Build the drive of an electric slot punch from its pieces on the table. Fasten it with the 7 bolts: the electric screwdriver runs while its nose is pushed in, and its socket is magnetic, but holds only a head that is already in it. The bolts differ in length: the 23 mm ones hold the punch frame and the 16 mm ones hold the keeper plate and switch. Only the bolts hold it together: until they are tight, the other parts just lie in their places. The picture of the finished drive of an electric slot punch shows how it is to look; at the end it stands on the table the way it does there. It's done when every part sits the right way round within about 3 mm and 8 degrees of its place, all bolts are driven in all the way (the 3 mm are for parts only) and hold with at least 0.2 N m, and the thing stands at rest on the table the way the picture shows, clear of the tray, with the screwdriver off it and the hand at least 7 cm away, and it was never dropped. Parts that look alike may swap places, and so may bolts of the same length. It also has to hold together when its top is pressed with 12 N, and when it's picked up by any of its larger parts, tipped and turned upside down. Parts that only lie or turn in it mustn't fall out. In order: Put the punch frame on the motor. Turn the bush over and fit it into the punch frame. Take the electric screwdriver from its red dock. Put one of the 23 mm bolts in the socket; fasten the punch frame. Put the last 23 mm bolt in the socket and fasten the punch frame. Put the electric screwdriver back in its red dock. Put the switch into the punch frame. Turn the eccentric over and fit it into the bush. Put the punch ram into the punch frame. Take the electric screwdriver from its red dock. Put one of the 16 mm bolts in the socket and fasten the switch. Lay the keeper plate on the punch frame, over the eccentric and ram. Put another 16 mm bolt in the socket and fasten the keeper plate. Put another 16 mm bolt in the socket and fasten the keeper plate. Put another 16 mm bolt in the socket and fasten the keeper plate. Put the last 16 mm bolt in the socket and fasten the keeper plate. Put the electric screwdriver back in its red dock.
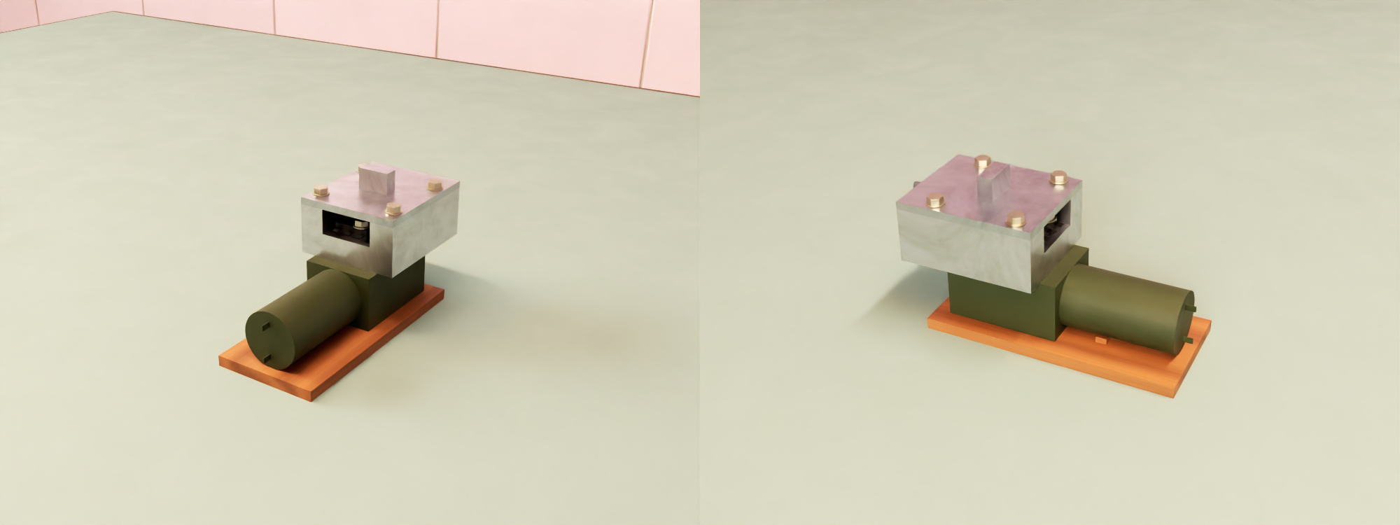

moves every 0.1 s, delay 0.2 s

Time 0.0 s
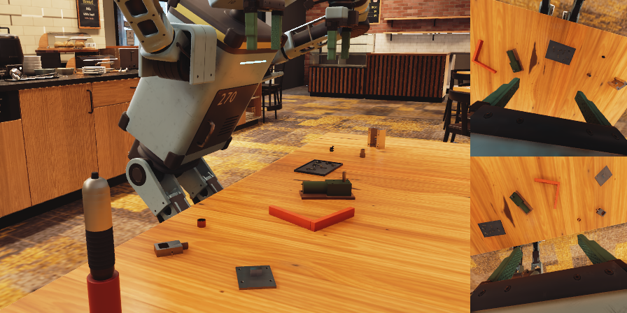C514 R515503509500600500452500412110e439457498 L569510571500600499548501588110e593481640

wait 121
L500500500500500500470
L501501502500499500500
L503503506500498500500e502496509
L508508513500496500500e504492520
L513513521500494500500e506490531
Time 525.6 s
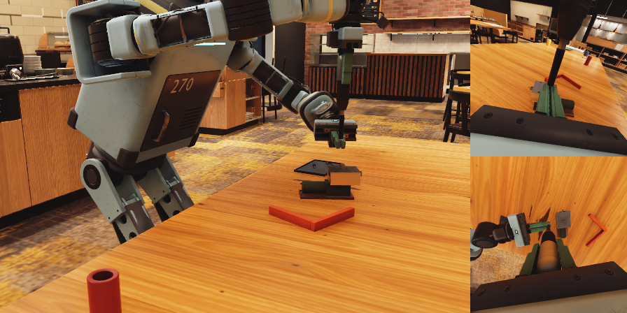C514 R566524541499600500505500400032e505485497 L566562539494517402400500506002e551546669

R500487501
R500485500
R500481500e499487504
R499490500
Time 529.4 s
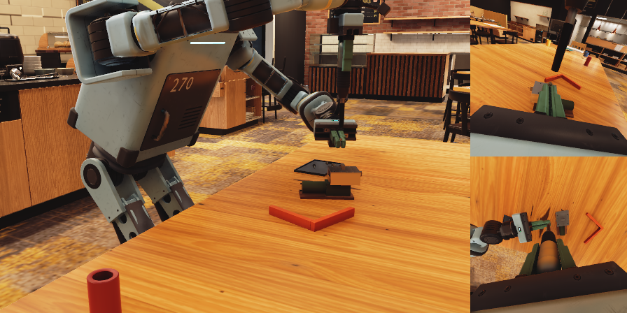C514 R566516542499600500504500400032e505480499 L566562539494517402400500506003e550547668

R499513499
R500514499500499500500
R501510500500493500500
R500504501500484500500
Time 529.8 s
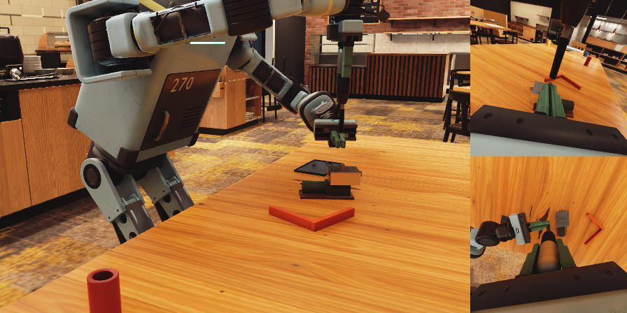C514 R566521541499600500504500400032e505483498 L566562539494517402400500506003e550547668

R499500502500476500500e500498500 L500499500
R498499501500471500500
R499499499500468500500
R500498499500467500500
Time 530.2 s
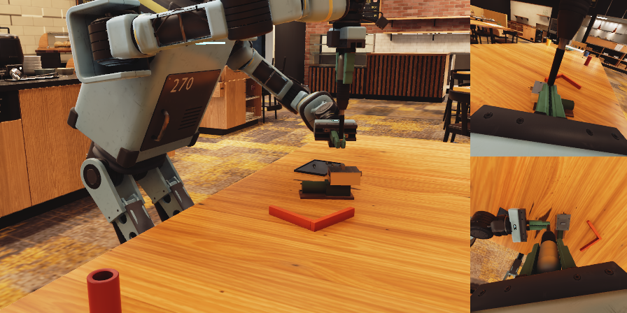C514 R566524541499600499526500403032e505484497 L566562539494517402400500506003e551546669

R501501499500467500500
R502501501500468500500e500499502
R502501502500470500500
R501500502500474500500
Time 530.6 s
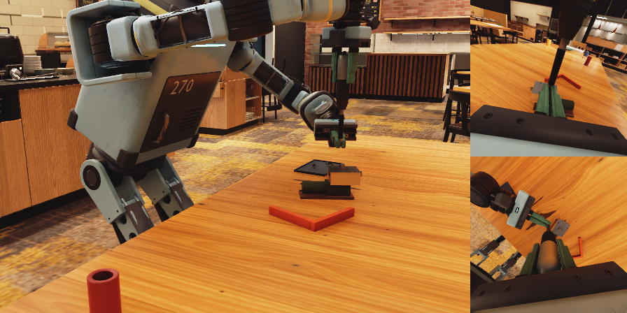C514 R566523541499600499573500432032e505485498 L566562539494517402400500506003e551546669

R500503502
R500501501501502499500
R499501500502519499500
R499501500502533499500
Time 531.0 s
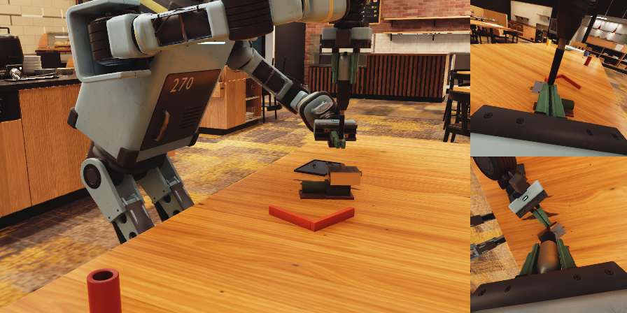C514 R566524541499600497589500455032e506485499 L566563540494517402400500506003e550546669

R499501500501542499500e499499496
R500501500501547499500 Le501501500
R500499500501544500500
R501498501501538500500
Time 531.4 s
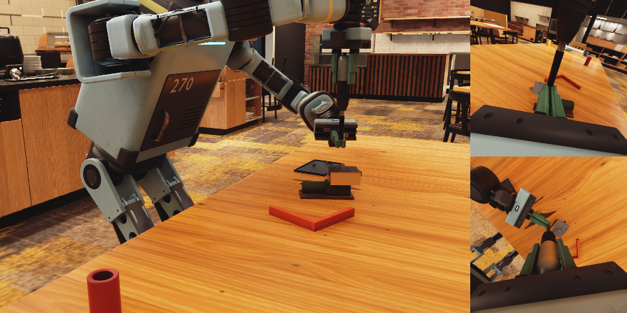C514 R566525541499600498555499416032e505485497 L566563539494517402400500506003e551547669

R500503501501527500500
R500500501501516500500
R499499500501507500500
R499500500501502500500
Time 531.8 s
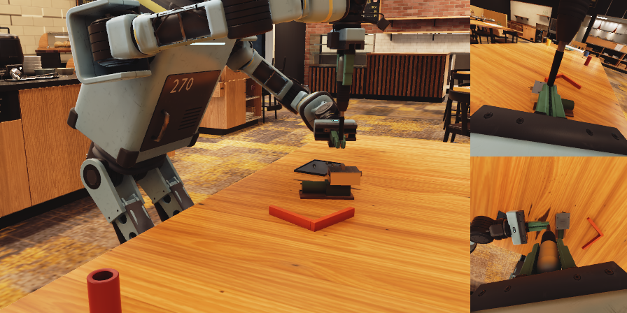C514 R566524541499600499508499400032e505484498 L566562539494517402400500506003e551546669

hold
R500500501
hold
hold
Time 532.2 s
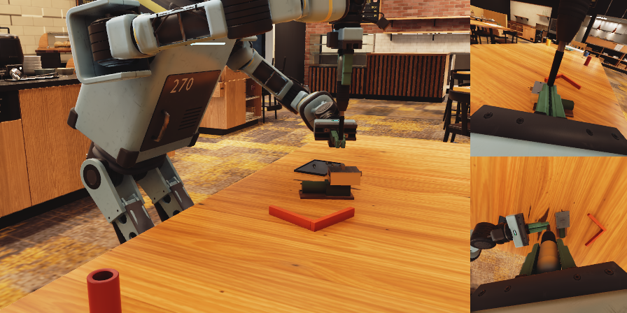C514 R566524541499600499504499400032e505484497 L566562539494517402400500506003e551546669

hold
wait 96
L500499500500500500540
L500500500500500500540
L500500499500500500540
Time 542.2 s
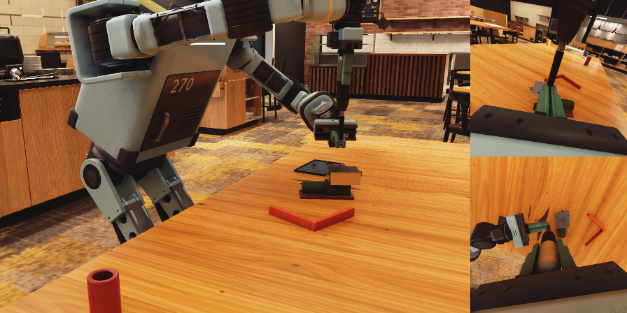C514 R566524541499600499504499400032e505484497 L566562540494517402400500506003e551546669

L500500499500500500540
L500499500499500500540
L499499500499500500540
L499501500500500500540
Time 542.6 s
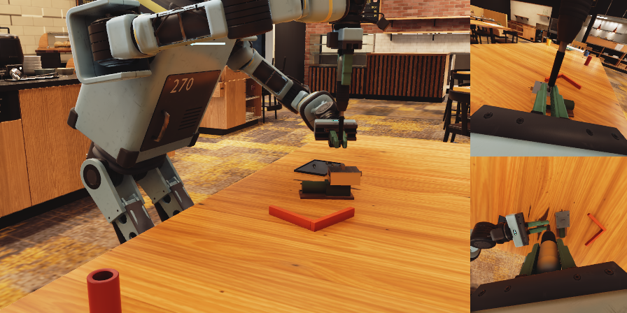C514 R566524541498600500504500400032e505484497 L566562539494517402400500506024e551547669

L500501500500500500540
L500501500500500500539
hold
hold
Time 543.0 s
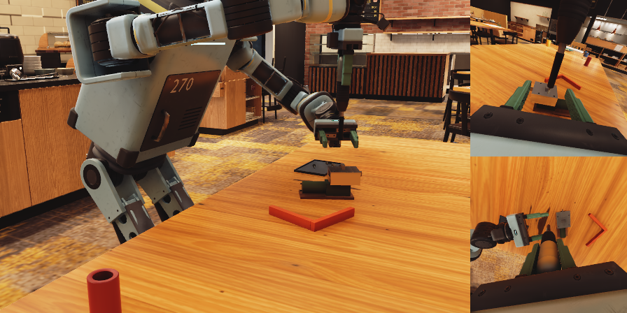C514 R566524541499600500504500400032e505484497 L566562539494516402400500506081e550547668

hold
hold
L500500500501500500500
L500501500
L499506498505500500500
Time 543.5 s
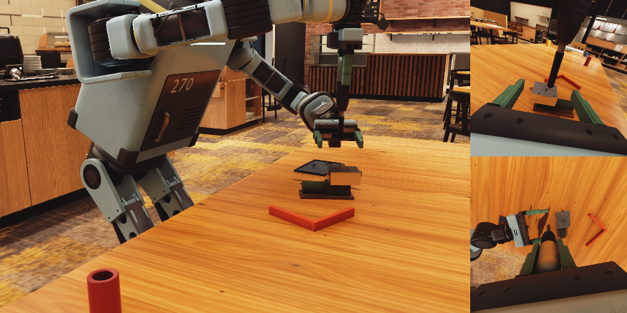C514 R566524541499600500504500400032e505484497 L566562539494517402400500506092e551546668

R500500500 L498515496511500500500
R501500498 L499520496515500499500
R501501495 L500524496516500499500e513488487
R501501493 L500524494517500500500e501508485
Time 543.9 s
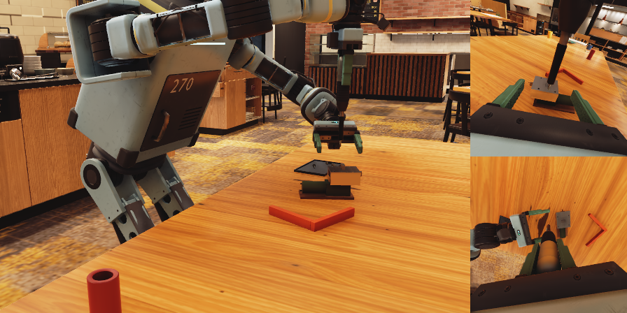C514 R566525541499600500504500400032e505484497 L565568538494531405400500506092e559537666

R502503488 L500521490513500500500e497516482
R503505482 L501514484e495518481
R504508475 L501511483
R504507472 L500508486e494514486
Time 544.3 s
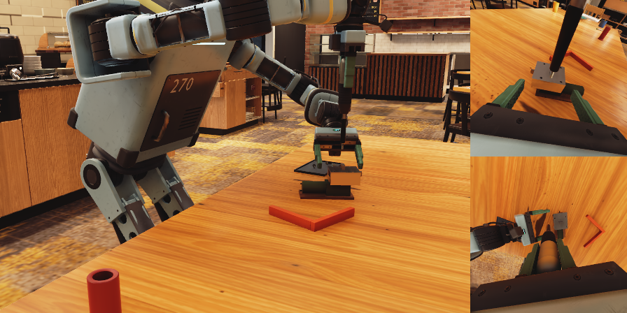C514 R567526535498600500504500400032e504486494 L565577533494547412400500506092e558542658

R504507472 L499505490
R503506474 L499503495500499500460e494510494
R503506479 L500501498500499500460
R502507487 L500500499500500500460
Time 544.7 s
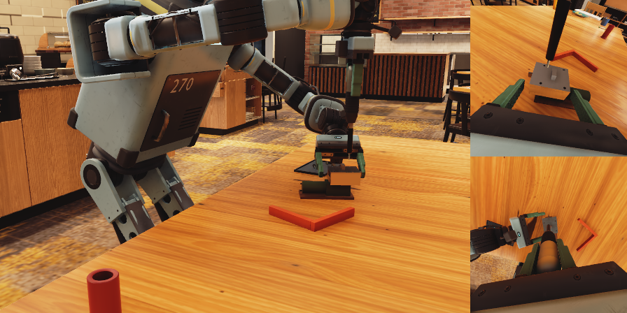C514 R569530523499600500504500400032e502488489 L565579529495547412400500506086e556547653

R501506493 L500499500500500500460
R501503498 L500499500500500500490
R500500500 L500499500500500500490
L500499500500500500490
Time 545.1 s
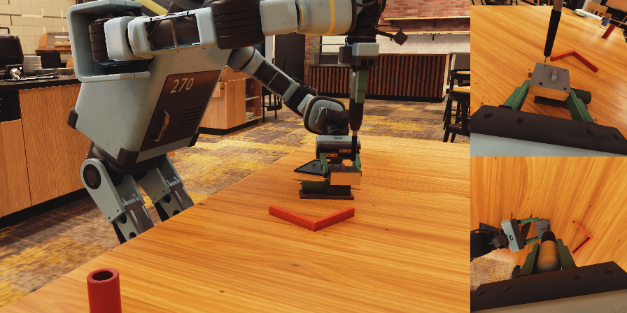C514 R569533519498600500504500400032e501489487 L565580528495547412400499506070e556547653

hold
hold
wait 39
R499501500
R499503500
